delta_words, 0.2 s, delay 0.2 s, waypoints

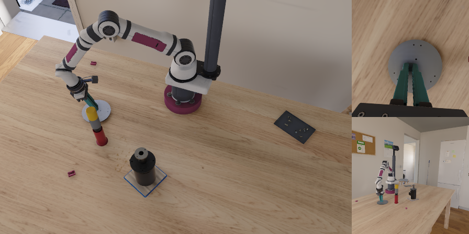R -363 1095 832, 28 96 2, 9 0 -100, 8. Camera 1118, 0 82 58, 100 1 0

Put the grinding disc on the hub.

R up 7 tipaway 0 close 7
